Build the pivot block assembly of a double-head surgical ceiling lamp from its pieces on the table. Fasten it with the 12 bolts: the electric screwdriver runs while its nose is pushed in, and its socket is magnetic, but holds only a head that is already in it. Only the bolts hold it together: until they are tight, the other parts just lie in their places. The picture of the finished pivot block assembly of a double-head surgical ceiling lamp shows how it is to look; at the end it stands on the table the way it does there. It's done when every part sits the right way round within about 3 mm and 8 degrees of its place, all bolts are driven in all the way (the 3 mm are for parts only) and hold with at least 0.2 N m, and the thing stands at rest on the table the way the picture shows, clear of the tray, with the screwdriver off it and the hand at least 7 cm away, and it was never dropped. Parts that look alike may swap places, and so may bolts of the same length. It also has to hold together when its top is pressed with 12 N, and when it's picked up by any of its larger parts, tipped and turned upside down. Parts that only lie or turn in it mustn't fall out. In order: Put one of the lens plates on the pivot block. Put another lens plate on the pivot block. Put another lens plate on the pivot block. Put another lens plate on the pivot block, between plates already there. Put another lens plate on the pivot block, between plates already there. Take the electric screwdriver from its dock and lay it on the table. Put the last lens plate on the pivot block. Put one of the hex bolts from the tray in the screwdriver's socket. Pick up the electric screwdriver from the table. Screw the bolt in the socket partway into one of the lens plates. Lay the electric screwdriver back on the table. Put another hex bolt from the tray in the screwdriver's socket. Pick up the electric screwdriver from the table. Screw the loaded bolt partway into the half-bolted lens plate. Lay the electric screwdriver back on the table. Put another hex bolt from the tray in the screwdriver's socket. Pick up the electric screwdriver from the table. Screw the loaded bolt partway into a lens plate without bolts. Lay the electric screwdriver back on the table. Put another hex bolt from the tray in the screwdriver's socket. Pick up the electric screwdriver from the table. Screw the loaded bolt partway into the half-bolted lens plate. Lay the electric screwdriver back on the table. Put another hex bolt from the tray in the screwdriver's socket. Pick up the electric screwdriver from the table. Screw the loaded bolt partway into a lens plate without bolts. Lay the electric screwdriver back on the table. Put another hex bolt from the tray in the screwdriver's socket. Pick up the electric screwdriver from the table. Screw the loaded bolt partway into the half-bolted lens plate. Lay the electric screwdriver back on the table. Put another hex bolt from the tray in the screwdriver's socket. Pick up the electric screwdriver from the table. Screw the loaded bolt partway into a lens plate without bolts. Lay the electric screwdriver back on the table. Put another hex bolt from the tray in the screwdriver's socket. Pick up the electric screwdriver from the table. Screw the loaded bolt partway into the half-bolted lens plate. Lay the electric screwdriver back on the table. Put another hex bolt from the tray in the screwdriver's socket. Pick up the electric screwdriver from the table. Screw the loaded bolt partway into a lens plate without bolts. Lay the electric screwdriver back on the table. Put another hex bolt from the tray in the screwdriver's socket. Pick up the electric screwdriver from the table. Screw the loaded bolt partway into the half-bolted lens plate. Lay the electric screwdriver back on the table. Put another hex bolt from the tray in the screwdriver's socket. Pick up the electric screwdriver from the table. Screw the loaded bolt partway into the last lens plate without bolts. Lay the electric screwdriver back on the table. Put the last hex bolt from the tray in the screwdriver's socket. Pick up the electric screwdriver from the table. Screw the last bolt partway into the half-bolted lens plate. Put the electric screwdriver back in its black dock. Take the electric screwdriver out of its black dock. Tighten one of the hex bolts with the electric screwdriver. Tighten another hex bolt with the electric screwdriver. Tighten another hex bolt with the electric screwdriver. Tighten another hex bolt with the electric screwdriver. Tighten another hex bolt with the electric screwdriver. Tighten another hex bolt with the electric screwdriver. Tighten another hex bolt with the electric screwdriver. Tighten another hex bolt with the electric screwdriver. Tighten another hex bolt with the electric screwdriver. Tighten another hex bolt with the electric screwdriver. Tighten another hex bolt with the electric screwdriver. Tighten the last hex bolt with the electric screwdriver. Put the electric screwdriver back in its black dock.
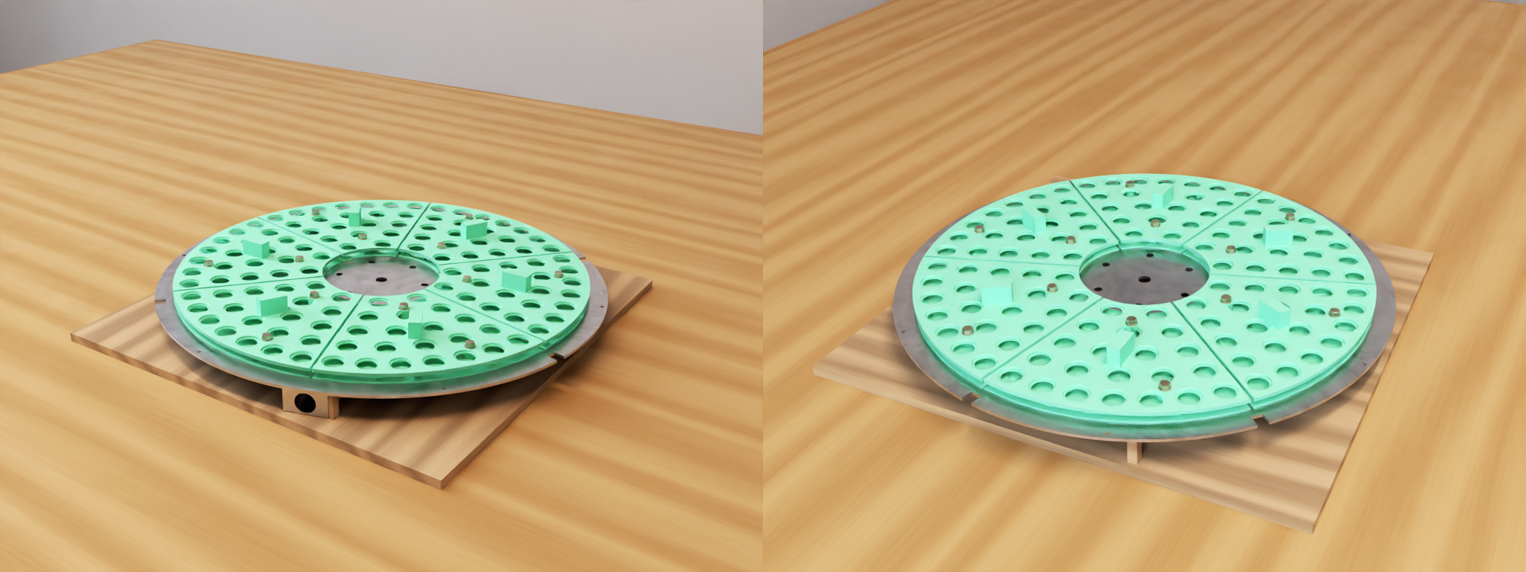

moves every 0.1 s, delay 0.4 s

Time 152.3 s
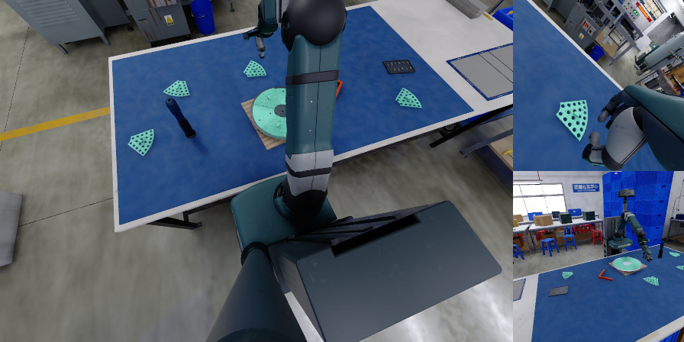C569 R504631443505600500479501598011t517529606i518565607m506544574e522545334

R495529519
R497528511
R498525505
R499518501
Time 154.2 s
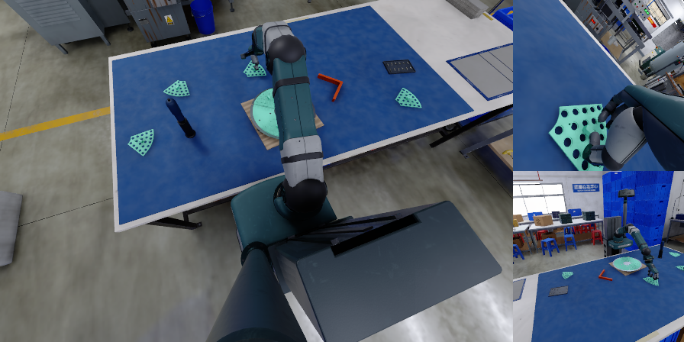C569 R499662464508600501475501597011t517529606i518565607m506544574e518575355

hold
hold
hold
hold
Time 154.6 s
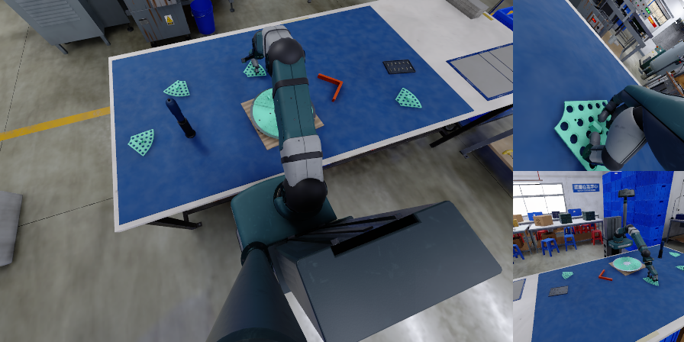C569 R499667464508600501475501597011t517529606i518565607m506544574e518577356

hold
Rt500505500i500496500
hold
Ri500496500
Ri500497500
Rt500501500
Rt500499499i500498499
Rt501504497i501493497m500500498
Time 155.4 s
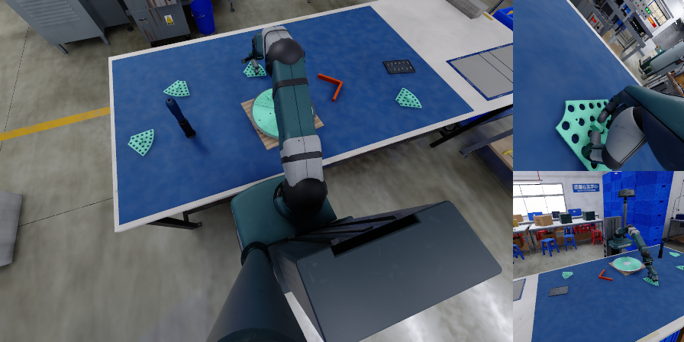C569 R499667464508600501475501597007t517532606i518563608m506544574e518577356

Rt501510494i502489494m500500497
Rt501509496i501491496m500500497
Rt501512495i502489495m500500497
Rt502512494i503488494m500500497
Rt502513493i503487493m500500497
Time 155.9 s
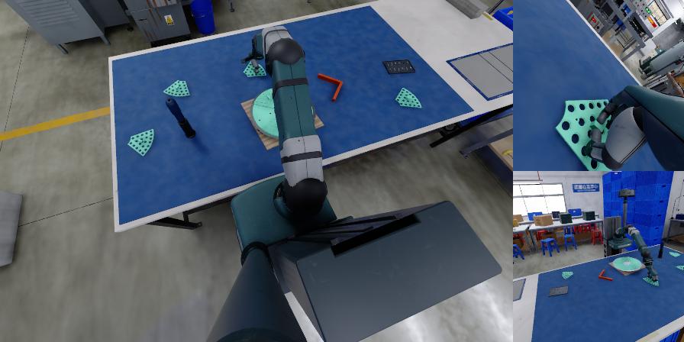C569 R499667464508600501475501597003t517534605i518559607m506544574e518577356

R500501500t502514492i503486492m500500497
Rt502512493i503488493m500500497
Rt501511494i502489494m500500497
Rt501510495i502490495m500500497
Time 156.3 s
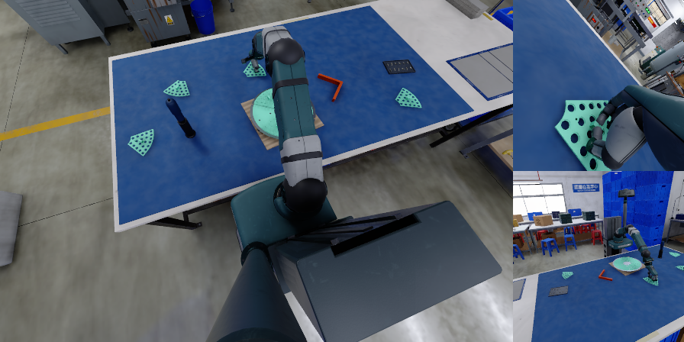C569 R499667464508600502475500597000t518537605i519556607m506544569e518577356

Rt501508495i502491495
Rt500507497i499493496m500501498
R501498500t501506497
R500494500i500494496
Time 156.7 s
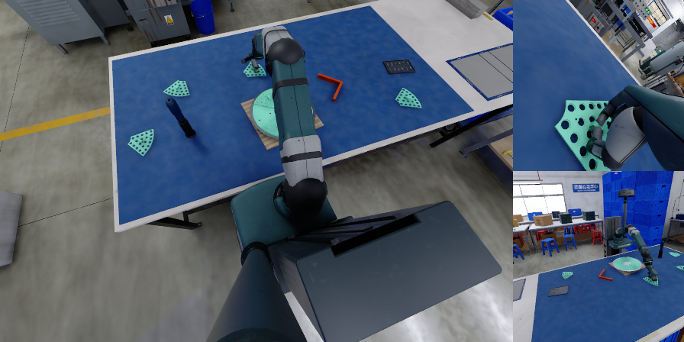C569 R499667464508600502475500597000t518537605i519556607m506544566e518577356

R500490500t501505497
R500489500t501505498i501495497
R500492500t501504498
R500496500
